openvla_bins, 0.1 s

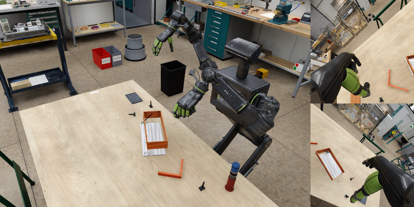R 57 -321 1511, -2 83 56, -84 29 -45, 96, tips 15 -12 123, 21 106 124, 4 106 125, -13 107 122, -28 104 102. L 133 60 1132, -1 83 56, 88 -26 40, 36, tips 16 -11 116, 16 -79 112, 6 -43 74, -10 -40 66, -21 -39 60. Base. Camera 1103, 2 -83 -56

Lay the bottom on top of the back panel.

128 128 128 128 128 128 255 128 128 128 128 128 128 128 128 128 128 128 128 128 128 128 132 145 124 128 130 129 61 129 124 128 128 131 128 128 128 128 128 128 128 128 128 128 128 128 128
